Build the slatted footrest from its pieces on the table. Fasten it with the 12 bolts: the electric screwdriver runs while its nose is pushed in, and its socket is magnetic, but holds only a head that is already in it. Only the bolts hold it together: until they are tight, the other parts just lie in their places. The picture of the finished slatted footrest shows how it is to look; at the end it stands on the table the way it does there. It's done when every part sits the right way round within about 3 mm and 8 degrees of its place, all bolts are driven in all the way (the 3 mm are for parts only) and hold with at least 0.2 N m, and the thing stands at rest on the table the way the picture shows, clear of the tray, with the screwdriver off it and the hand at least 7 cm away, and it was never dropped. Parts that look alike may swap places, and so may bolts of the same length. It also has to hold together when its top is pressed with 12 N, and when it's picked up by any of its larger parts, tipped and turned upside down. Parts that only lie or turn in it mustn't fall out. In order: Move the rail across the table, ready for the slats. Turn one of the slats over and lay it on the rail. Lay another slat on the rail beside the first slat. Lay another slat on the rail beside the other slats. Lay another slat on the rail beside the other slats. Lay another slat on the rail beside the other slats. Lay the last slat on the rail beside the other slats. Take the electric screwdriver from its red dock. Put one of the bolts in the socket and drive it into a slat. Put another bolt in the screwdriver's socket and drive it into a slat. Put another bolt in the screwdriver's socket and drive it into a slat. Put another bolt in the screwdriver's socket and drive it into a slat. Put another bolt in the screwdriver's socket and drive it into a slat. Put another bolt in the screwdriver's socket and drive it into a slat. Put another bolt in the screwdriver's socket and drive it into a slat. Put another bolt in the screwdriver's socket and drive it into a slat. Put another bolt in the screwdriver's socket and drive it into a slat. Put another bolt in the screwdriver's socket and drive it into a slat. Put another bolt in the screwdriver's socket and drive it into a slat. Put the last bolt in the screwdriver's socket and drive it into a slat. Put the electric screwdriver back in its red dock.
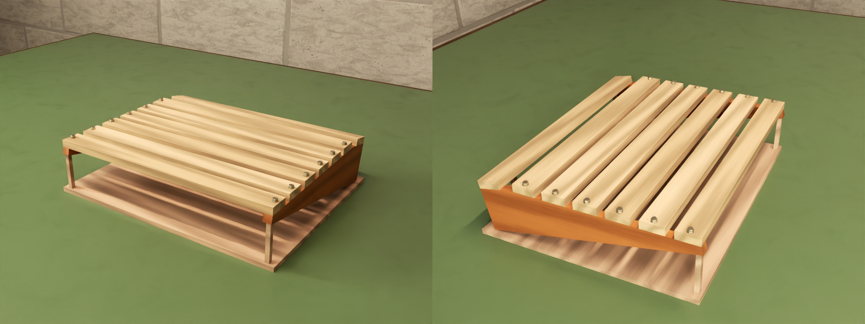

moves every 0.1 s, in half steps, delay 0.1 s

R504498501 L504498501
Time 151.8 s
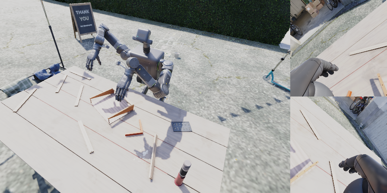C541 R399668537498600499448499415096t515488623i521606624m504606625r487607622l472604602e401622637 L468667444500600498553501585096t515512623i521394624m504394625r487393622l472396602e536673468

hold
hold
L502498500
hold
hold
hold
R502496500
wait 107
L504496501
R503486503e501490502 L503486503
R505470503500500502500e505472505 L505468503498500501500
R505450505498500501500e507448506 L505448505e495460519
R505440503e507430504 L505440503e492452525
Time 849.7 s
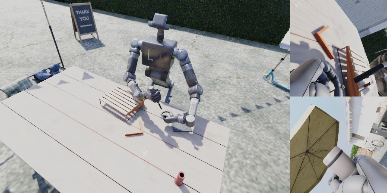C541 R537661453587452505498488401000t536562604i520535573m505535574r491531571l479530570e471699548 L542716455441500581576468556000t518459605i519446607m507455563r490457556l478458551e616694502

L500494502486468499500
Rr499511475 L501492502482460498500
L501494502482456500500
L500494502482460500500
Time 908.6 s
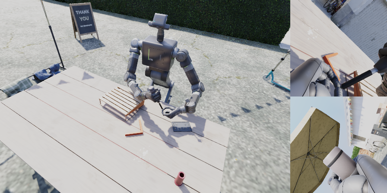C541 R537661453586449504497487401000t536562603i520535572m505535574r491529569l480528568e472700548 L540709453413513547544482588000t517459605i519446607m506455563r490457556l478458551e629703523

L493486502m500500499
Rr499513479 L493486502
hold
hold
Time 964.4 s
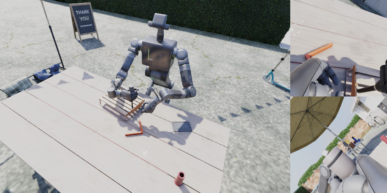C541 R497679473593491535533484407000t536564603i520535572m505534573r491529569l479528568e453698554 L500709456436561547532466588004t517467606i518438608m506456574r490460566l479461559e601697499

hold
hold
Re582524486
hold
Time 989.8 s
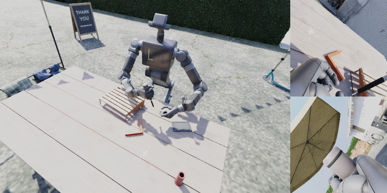C541 R524662462592463514510486401000t536564602i520535572m506534572r491529568l479528568e458699552 L535709453417529548543476587004t517467606i518438608m507456574r490459566l479460559e631697517

R411504568492476533500e420474530 L395490540493502461500l500501500
R420508563492478531500l499511480e446484528 L398492538495502462500
R436516550493482527500 L407494534496502466500
R454522536495488519500 L425494529495500472500
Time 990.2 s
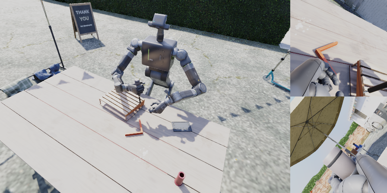C541 R507665476594483529526486405000t536564602i520535572m506534572r491529568l479528567e442695559 L515709460429551548537469587004t517467606i518438608m507456574r490459566l479461559e624693506

R474526520497492512500 L447496522497500481500
R489524512 L467496515497500487500
R497518503 L486496507
R500510500m499508481
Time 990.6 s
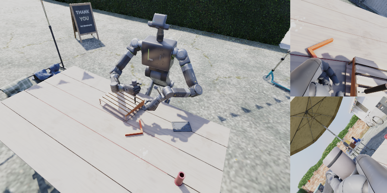C541 R502671479594489533532487406000t536564602i520535572m506534572r491529568l479528567e438694562 L505709463436561547533466588004t517467606i518438608m507456574r490459566l479461559e612693499

hold
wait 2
Ri502510482
R501496504497500503500
Rm500508481
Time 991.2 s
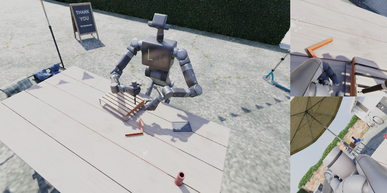C541 R502672479594489533532487406000t536564602i520535572m505534572r491529568l479528567e439694561 L505709463436561547533466588004t517467606i518438608m507456574r490459566l479461559e612693499

hold
R500498502 L499498504
hold
R500496502
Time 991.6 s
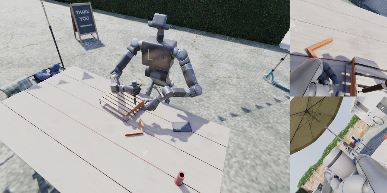C541 R502672479594490533532486406000t536564602i520535572m505534572r491529568l479528567e439694561 L505709463436561547533466588004t517467606i518438608m507456574r490459566l479461559e612693499

hold
Rr499514483
hold
Rl499511480
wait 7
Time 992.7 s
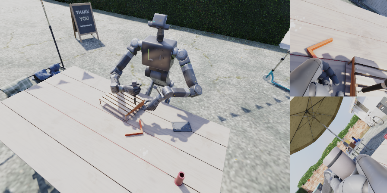C541 R502672479594490533532486406000t536564602i520535572m506534572r492529569l479528567e439694561 L505709463436561547533466588004t517467606i518438608m507456574r490459566l479461559e612693499

hold
Rm501508481
R500498502
R500500502
R498502500
R498502501m500508481
R498502501
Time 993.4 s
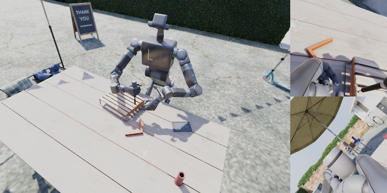C541 R502673479594490534532486406000t536564602i520535572m506534572r492529569l479528567e439694561 L505709463436561547533466588004t517467606i518438608m507456574r490459566l479461559e612693499

hold
Rr498514482
hold
hold
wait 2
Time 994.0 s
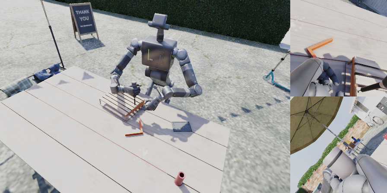C541 R502673479594490533532486406000t536564602i520535572m506534572r491529569l479528567e439694561 L505709463436561547533466588004t517467606i518438608m507456574r490459566l479461559e612693499

R501496504
Rm499508481
hold
hold
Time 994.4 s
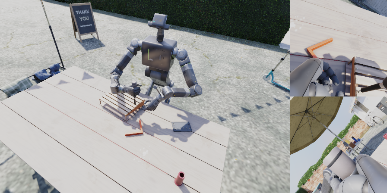C541 R502673479594490533532486406000t536564602i520535572m505534572r491529568l479528567e439694561 L505709463436561547533466588004t517467606i518438608m507456574r490459566l479461559e612693499

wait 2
R501498502
R503500503m500508481
R505506503
R503506505
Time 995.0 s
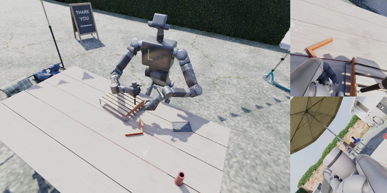C541 R502674479594490533532486406000t536564602i520535572m505534572r491529568l479528567e440695561 L505709463436561547533466588004t517467606i518438608m507456574r490459566l479461559e612693499

R499504504
hold
hold
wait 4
R500500502
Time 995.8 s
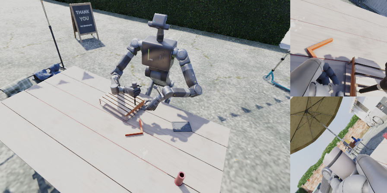C541 R502675479594490533532486406000t536564602i520535572m505534572r491529568l479528567e440695562 L505709463436561547533466588004t517467606i518438608m507456574r490459566l479461559e612693499

R500504502
R500506502
R499506504
R501506504
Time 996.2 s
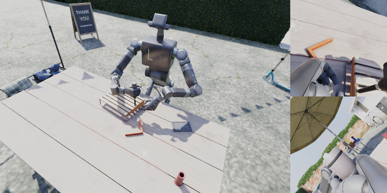C541 R502676479594490533532486406000t536564602i520535572m505534572r491529569l479528567e440696562 L505709463436561547533466588004t517467606i518438608m507456574r490459566l479461559e612693499

R501510502
R503508503m500508481
hold
R501502502
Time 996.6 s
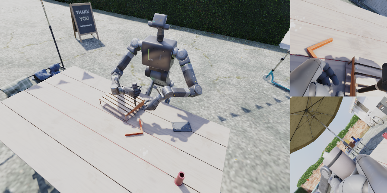C541 R503677479594491534532486406000t536564602i520535572m505534572r491529569l479528567e440696562 L505709463436561547533466588004t517467606i518438608m507456574r490459566l479461559e612693499

R500504502
hold
hold
hold
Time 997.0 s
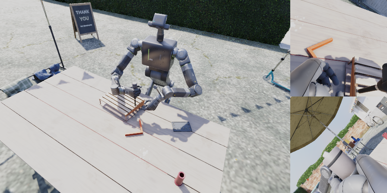C541 R503677479594491534532486406000t536564602i520535572m505534572r491529569l479528567e440696562 L505709463436561547533466588004t517467606i518438608m507456574r490459566l479461559e612693499

hold
hold
hold
Rr499514483
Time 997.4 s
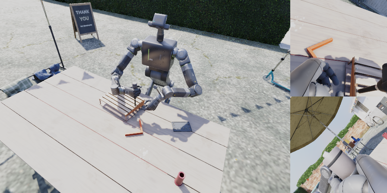C541 R503677479594491534532486406000t536564602i520535572m505534572r491529569l479528567e440696562 L505709463436561547533466588004t517467606i518438608m507456574r490459566l479461559e612693499

hold
hold
hold
hold
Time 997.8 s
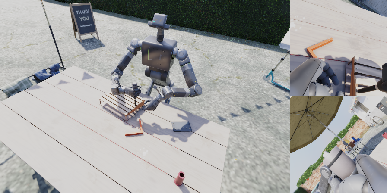C541 R503677479594491534532486406000t536564602i520535572m506534572r492529569l479528567e440696562 L505709463436561547533466588004t517467606i518438608m507456574r490459566l479461559e612693499

hold
Rr498514483
Rt498509494
hold
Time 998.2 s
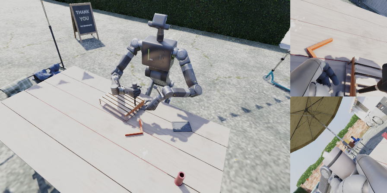C541 R503677479594491533532486406000t536565602i520535572m506534572r491529569l479528567e440696562 L505709463436561547533466588004t517467606i518438608m507456574r490459566l479461559e612693499

Rl500512480
hold
R501504502
hold
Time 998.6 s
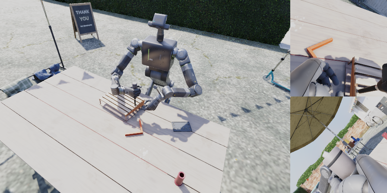C541 R503677479594491533532486406000t537565602i520535572m506534572r491529569l480528568e440696562 L505709463436561547533466588004t517467606i518438608m507456574r490459566l479461559e612693499

R501504504l499511480
hold
Rr498514482
R500504502
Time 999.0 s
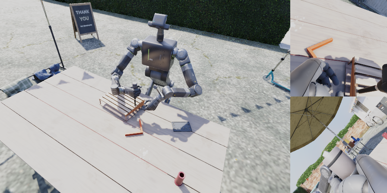C541 R503677479594492534532486406000t537565602i520535572m505534572r491529569l479528567e440696562 L505709463436561547533466588004t517467606i518438608m507456574r490459566l479461559e612693499

hold
hold
hold
R500504502
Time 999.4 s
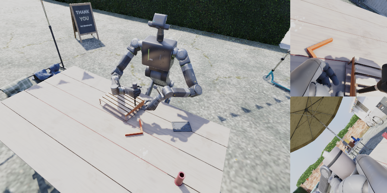C541 R503677479594492534532486406000t537565602i520535572m505534572r491529569l479528567e440696562 L505709463436561547533466588004t517467606i518438608m507456574r490459566l479461559e612693499

hold
hold
Rl499511480
R501504504t497509495
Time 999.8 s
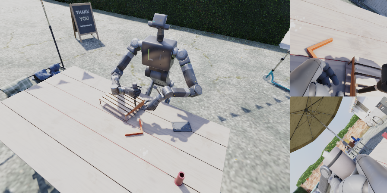C541 R503677479594491534532486406000t537565602i520535572m505534572r491529569l479528567e440696562 L505709463436561547533466588004t517467606i518438608m507456574r490459566l479461559e612693499

hold
R500504502
R500504502
hold
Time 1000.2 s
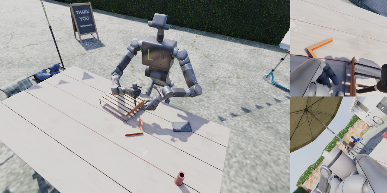C541 R503677479594492534532486406000t536564603i520535572m505534572r491529569l479528567e440696562 L505709463436561547533466588004t517467606i518438608m507456574r490459566l479461559e612693499

hold
Ri501511482e574550500
hold
R500508502
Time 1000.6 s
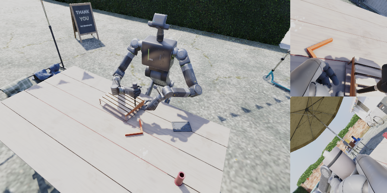C541 R503677479594491534532486406000t536565603i519535572m505534572r491529569l479528567e444699562 L505709463436561547533466588004t517467606i518438608m507456574r490459566l479461559e612693499

Rl499511481
R500506502r499514482
R500506502
R500508502i502510482
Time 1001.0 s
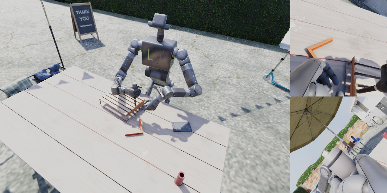C541 R503678479594492534532486406000t536565603i519535572m505534572r491529569l479528568e450702562 L505709463436561547533466588004t517467606i518438608m507456574r490459566l479461559e612693499

hold
Rt497510494
R500506502
hold
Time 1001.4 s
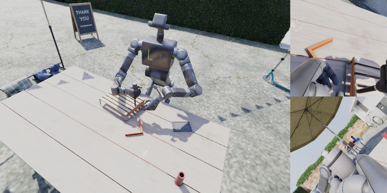C541 R503678479594492534532486406000t536565603i519535572m505534572r491529569l479528568e450702562 L505709463436561547533466588004t517467606i518438608m507456574r490459566l479461559e612693499

R500508502l499511480
hold
hold
Rt498510493
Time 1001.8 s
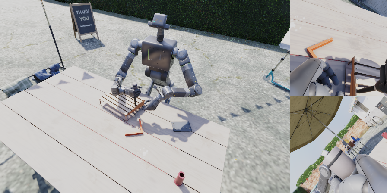C541 R503678479594492534532486406000t536565603i519535572m505534572r491529569l479528568e450702562 L505709463436561547533466588004t517467606i518438608m507456574r490459566l479461559e612693499

R500508502i503510482
hold
hold
Rr498514482
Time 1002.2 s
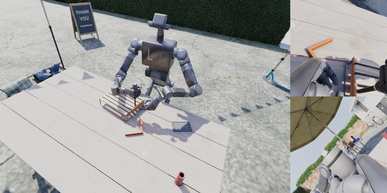C541 R503679479594492534532486406000t537565602i520535572m506534572r492529569l479528568e450702562 L505709463436561547533466588004t517467606i518438608m507456574r490459566l479461559e612693499

hold
hold
R500508502
hold
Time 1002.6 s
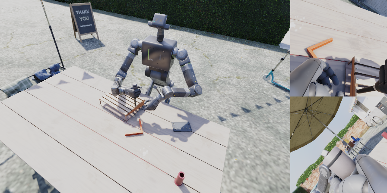C541 R503679479594492534532486406000t537565602i520535572m506534572r491529569l479528568e450702562 L505709463436561547533466588004t517467606i518438608m507456574r490459566l479461559e612693499

hold
hold
R500508502i502510482
hold
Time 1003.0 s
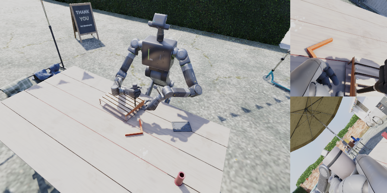C541 R503679479594492534532486406000t537565602i520535572m506534572r491529569l479528568e450702562 L505709463436561547533466588004t517467606i518438608m507456574r490459566l479461559e612693499

hold
hold
R500508502
hold
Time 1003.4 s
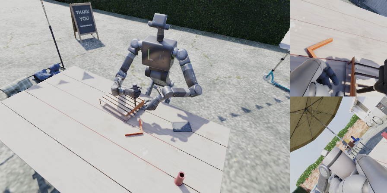C541 R503679480594492534532486406000t537565602i520535572m506534572r491529568l479528567e450702562 L505709463436561547533466588004t517467606i518438608m507456574r490459566l479461559e612693499

hold
hold
R498508501503500497500
hold
hold
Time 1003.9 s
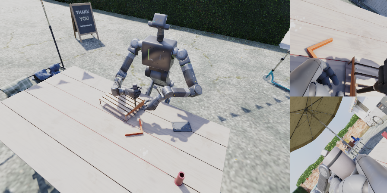C541 R503679479594492534532486406000t537565602i520535572m506534572r491529568l479528568e450702562 L505709463436561547533466588004t517467606i518438608m507456574r490459566l479461559e612693499

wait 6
Re593536490
hold
Rt497509494
R501508502
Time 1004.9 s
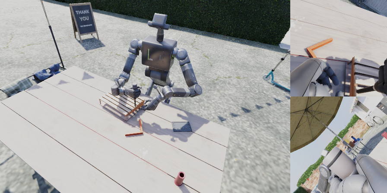C541 R503679479594491533532486406000t537565602i520535572m506534572r491529568l479528568e460706560 L505709463436561547533466588004t517467606i518438608m507456574r490459566l479461559e612693499

hold
hold
Rl499511479
hold
